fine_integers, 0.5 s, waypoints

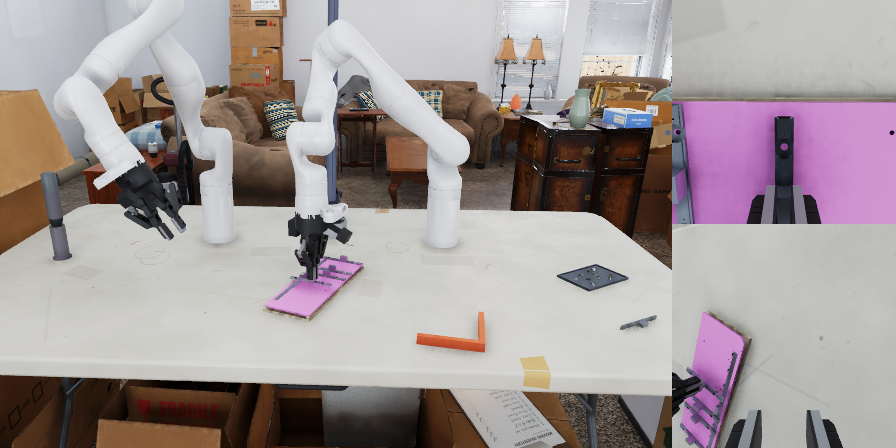R 506 -310 198, 0 53 -85, 0 -85 -53, 26. L 413 -19 61, 0 0 -100, 93 -38 0, 7. Camera 1581 92 585, -94 -4 -33, -5 100 0
50613,-31008,19806,-25829,-29,-12,2629,41286,-1882,6094,26038,17552,14,653

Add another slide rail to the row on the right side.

50618,-30999,19800,-25828,-32,-6,2629,41537,-1515,5553,26033,17562,20,0
